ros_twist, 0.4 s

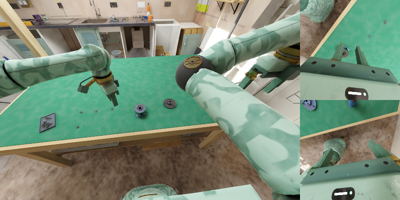R 395 -412 307, 0 0 -100, 0 -100 0, 110. L 507 133 190, -1 0 -100, 85 53 -1, 36. Base. Camera 169 -9 553, 67 -7 -74, -11 -99 0

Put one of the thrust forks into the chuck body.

right_twist: {linear: {x: 0.000, y: 0.000, z: 0.000}, angular: {x: 0.00, y: 0.00, z: 0.00}}
right_gripper: {position: 0.110}
left_twist: {linear: {x: 0.121, y: 0.101, z: -0.153}, angular: {x: 0.00, y: 0.01, z: -0.79}}
left_gripper: {position: 0.036}
cmd_vel: {linear: {x: 0.000, y: 0.000}, angular: {z: 0.000}}
